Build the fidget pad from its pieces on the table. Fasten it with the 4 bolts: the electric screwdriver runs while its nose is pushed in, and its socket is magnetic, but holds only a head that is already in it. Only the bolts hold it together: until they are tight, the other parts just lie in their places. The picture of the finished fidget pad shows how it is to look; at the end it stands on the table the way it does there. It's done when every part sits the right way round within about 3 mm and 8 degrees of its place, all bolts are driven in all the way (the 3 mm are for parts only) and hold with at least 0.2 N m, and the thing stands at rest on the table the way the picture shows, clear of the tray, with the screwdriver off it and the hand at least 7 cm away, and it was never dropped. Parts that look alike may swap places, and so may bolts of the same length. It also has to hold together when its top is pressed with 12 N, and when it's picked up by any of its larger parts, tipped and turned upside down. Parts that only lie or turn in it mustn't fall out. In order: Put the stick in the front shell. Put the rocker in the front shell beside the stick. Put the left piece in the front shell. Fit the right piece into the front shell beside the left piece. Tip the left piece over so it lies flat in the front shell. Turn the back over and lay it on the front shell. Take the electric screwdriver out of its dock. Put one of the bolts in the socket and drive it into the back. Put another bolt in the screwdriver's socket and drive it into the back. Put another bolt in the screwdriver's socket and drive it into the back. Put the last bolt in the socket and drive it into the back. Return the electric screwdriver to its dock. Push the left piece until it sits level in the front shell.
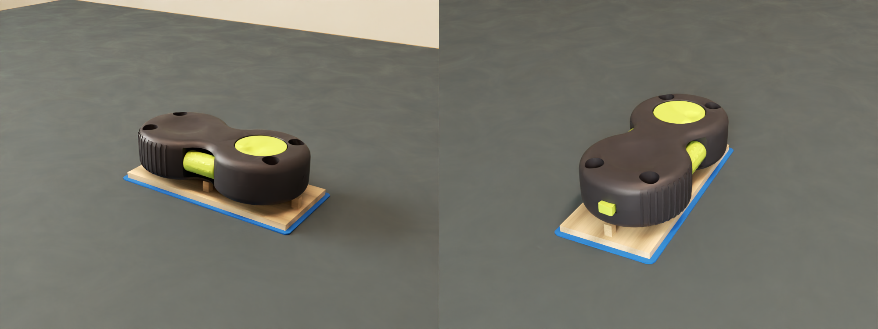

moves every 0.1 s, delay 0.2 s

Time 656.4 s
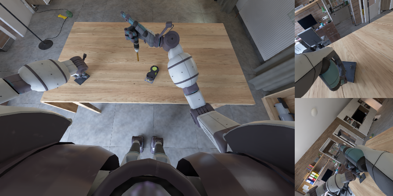C568 R471586365416495447447498584000t586616598i532546579m507544572e582639281 L365681370502599513600498498000t524451633i528435635m508445583e345577271

L528498517505512487500
L531499518505513487500
L532498518505513486500
L533497516505513485500e498495499
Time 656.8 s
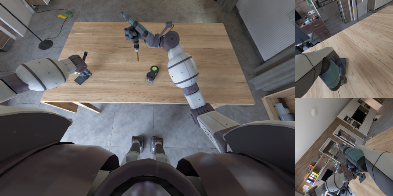C568 R471586365416495447447498584000t586616598i532546579m507544572e582639281 L376681377519597517597484483000t524451633i528435635m508445583e344576270

L531496513506514485500
L531494511506514486500
L532495508506514486500
L533494508506513485500
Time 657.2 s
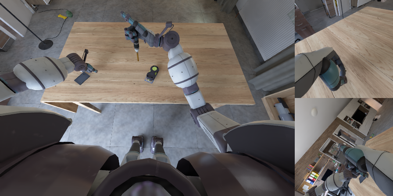C568 R471586365416495447447498584000t586616598i532546579m507544572e582639281 L390679383540590518587468463000t524451633i528435635m508445583e343575270

L532494508505513485500
L532495508505514485500
L532495509505514485500
L532494509505513485500
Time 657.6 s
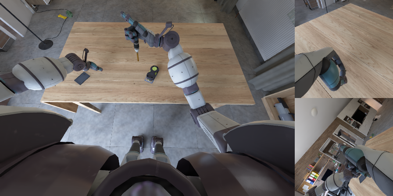C568 R471586365416495447447498584000t586616598i532546579m507544572e582639281 L404676387560579514571456445000t524451633i528435635m508445583e343575270

L533492508506513486500e504503509
L534491506506513486500
L533492505505513485500
L533492503505514485500t501496498
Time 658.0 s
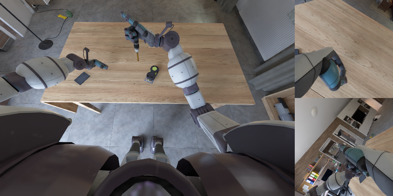C568 R470586365416495447447499584000t586616598i532546579m507544572e582639281 L420672390577563506547448428000t524451633i528435635m508445583e345577273

L533492500505514486500
L535492499506513486500
L535493498506513485500
L535493498505513485500
